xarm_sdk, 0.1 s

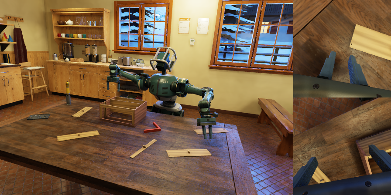R 372 -359 954, 0 1 -100, 0 100 1, 110. L 609 569 827, 34 28 -90, 65 -76 0, 28. Base. Camera 1756 707 1369, -86 -44 -27, -47 88 5
right.set_servo_cartesian([371.7, -359.1, 954.2, 179.7, -0.2, 180.0])
right.set_gripper_position(850)
left.set_servo_cartesian([609.2, 569.1, 826.6, 179.8, -26.2, 40.6])
left.set_gripper_position(216)
base.move(0.0, 0.0, 0.0)

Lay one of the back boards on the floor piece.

right.set_servo_cartesian([371.0, -359.3, 954.2, 179.7, -0.2, 180.0])
left.set_servo_cartesian([608.5, 569.1, 827.2, 179.8, -26.3, 40.7])
base.move(43.3, -17.5, -3.2)
